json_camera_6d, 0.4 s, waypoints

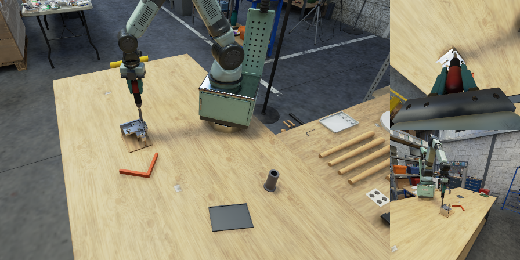R -259 -176 1094, -1 74 68, 100 0 2, 31. Camera 841, 1 -75 -66
{"arm": {"position": [-0.259, -0.176, 1.094], "rotation": [-0.016, -0.677, 0.735, 1.000, -0.002, 0.019], "gripper": 0.031}}

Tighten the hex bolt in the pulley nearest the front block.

{"arm": {"position": [-0.259, -0.174, 1.095], "rotation": [-0.016, -0.678, 0.735, 1.000, -0.003, 0.020], "gripper": 0.000}}
